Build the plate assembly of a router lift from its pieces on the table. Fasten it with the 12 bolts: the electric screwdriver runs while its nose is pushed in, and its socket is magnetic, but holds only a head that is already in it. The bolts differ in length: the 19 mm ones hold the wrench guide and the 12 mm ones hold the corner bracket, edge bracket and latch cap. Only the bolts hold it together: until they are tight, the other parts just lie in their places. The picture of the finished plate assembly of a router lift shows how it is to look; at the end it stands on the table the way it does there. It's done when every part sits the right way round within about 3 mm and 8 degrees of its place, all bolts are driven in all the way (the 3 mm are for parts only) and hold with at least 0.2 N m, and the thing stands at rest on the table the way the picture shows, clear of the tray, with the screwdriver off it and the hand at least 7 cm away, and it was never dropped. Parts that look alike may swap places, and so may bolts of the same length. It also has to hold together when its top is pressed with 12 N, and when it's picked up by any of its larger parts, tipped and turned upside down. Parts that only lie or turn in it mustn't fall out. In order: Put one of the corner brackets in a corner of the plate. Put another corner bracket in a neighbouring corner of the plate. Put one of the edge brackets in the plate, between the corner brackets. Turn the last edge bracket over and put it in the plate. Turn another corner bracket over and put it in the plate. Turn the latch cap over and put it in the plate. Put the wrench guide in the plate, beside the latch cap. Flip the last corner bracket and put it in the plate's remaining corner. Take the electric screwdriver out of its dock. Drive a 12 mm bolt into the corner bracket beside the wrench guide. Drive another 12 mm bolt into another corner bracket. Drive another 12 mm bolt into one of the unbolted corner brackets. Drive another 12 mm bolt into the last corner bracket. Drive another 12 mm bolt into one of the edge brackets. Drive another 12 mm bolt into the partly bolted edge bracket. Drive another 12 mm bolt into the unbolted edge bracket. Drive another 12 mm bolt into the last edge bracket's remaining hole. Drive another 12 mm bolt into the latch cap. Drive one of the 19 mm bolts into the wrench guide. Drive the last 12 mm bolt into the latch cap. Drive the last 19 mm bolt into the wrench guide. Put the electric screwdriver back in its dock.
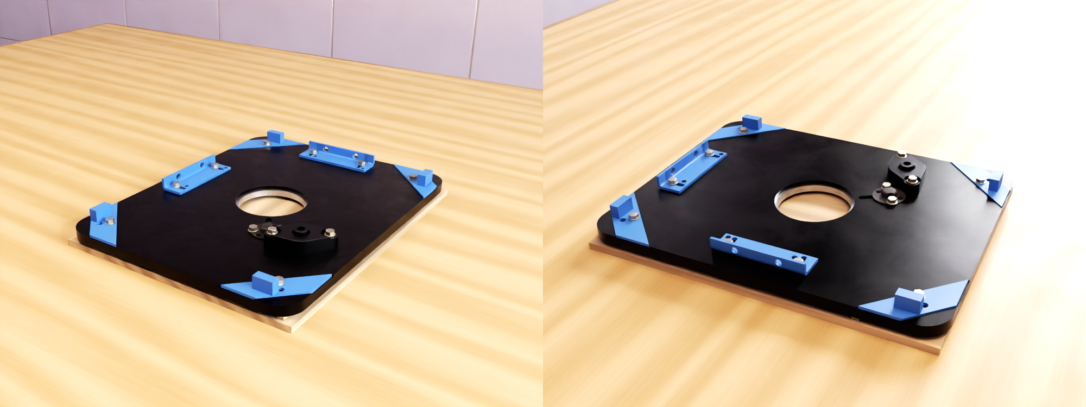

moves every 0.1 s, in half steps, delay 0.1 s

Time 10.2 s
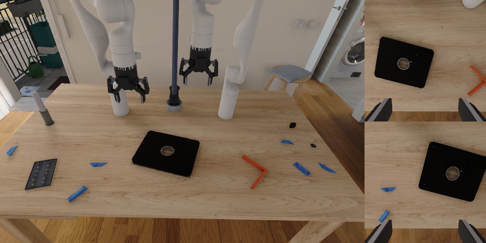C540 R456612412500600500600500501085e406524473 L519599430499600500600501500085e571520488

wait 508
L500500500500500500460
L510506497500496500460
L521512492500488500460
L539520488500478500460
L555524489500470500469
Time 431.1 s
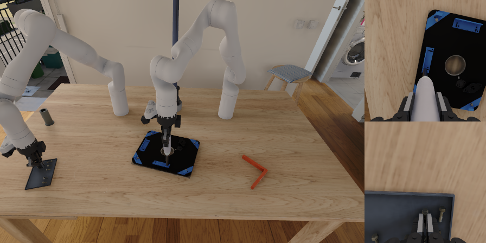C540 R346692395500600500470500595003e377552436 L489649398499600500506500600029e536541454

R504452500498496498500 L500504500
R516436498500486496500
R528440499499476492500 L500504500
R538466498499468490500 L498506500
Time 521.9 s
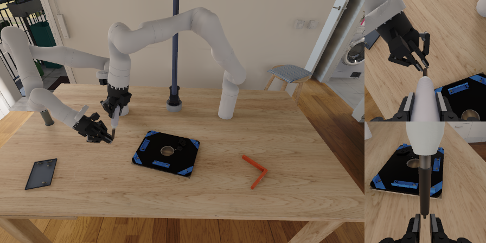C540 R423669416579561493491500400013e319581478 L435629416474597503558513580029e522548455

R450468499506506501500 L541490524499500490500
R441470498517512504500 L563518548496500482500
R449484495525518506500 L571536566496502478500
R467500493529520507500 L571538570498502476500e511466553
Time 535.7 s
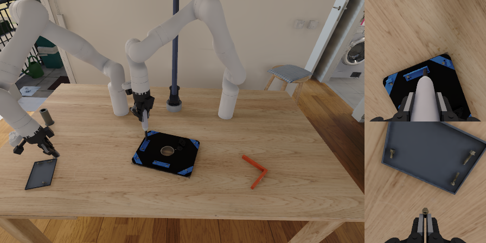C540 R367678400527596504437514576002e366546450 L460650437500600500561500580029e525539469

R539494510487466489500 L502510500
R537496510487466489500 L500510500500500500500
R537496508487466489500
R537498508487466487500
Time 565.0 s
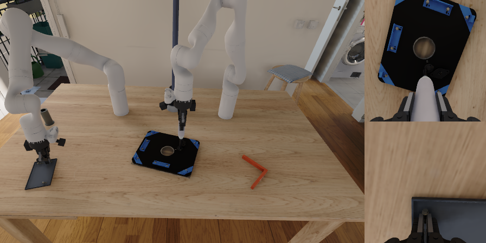C540 R351691400491600497530500405003e342558460 L504649423499600500495500600029e548527474

R529436507501504492500 L498506502
R557440513500506482500 L498506502
R584462518501510474500e489492533 L500510502
R603482522501512468500
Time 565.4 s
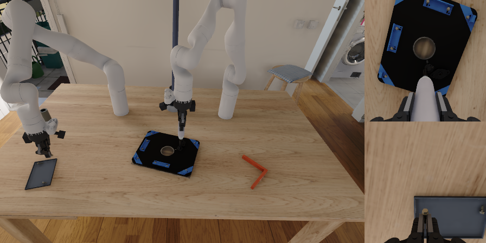C540 R357680401496600497527498404003e344552466 L504650423500600499494501600029e548527474

R607488522501512466500 L502510500
R607490522501512466500
R606490520503512466500 L500510500
R606490520503512464500
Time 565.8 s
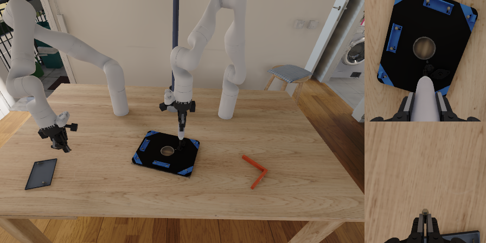C540 R378676406518598496518493402003e341553471 L504650423500600500495500600029e548528473

R604488520503512464500
R606488520504512463500 L500510502
R606488520505512465500
R605486524505512465500 L500510502500500500500
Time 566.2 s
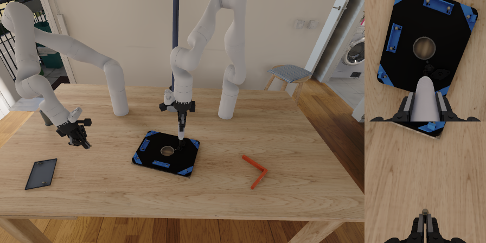C540 R400673410541591496508492401003e336557472 L504650423500600500494500600029e547528473

R605484528505510465500e462548502
R601484526505510465500
R596488521505510465500 L500510500
R584490514505510471500
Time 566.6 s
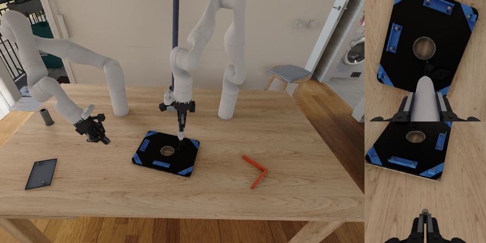C540 R425670416563578495497496400003e329568470 L504651423500600500494500600029e547528473

R565494508504506478500 L500510500
R545496504502504484500 L500510502
R526498501501502490500
R514498501501502494500 L500510502
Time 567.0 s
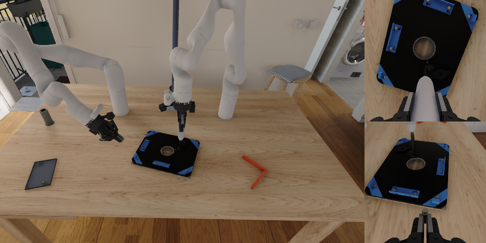C540 R437668417573568494492499400003e326575467 L504651423500600500494500600029e547528473

R506500497 L502510502
R504500498
hold
hold
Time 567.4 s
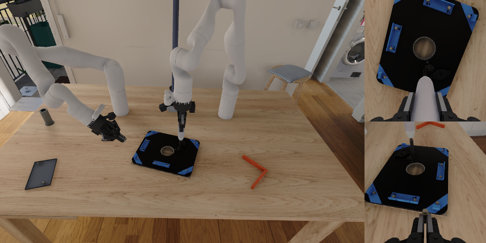C540 R438668417574567494492500400003e325576466 L504651423500600500494500600029e547528473

hold
L500510500
L500512500
hold
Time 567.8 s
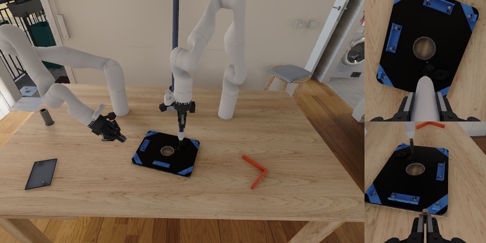C540 R438668417574567494492500400003e326576466 L504651423500600500494500600029e547528473

hold
L502512502
hold
hold
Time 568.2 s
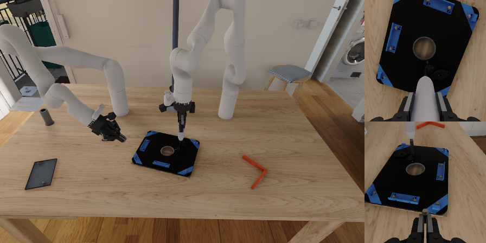C540 R438668417574567494492500400003e326576466 L504652423500600500494500600029e547528473

L500510500
L500512500
hold
hold
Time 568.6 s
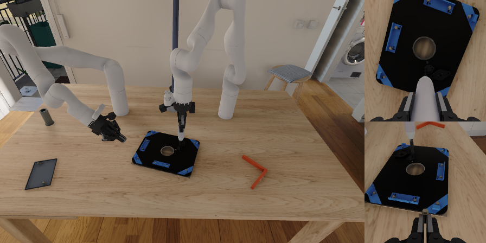C540 R438668417574567494492500400003e326576466 L504652423500600500494500600030e547528472

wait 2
L502510502
L502504502
L500494502
L500482500
